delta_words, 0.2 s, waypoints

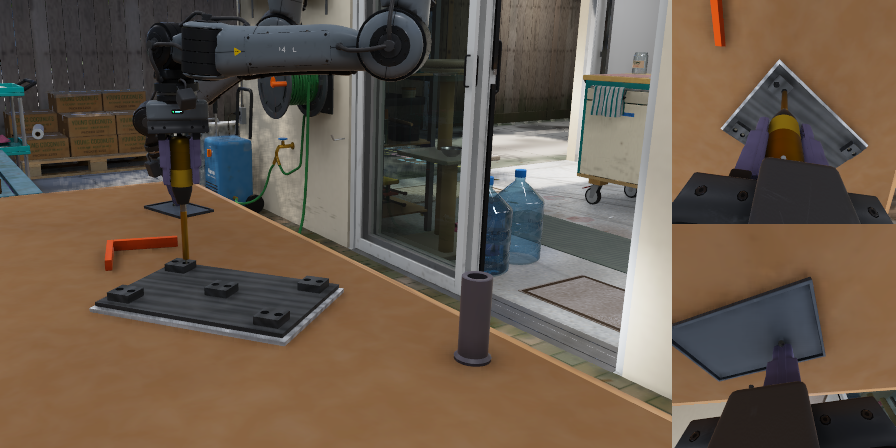R -377 381 1660, 23 96 18, -63 1 78, 0. L -252 223 1137, 1 100 -1, 98 -1 19, 35. Base. Camera 400, 0 26 97, 100 -1 0

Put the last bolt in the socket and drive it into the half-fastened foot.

R right 2 down 2 near 1 tipaway 0 L down 1 tipaway 0 close 10 B500500500
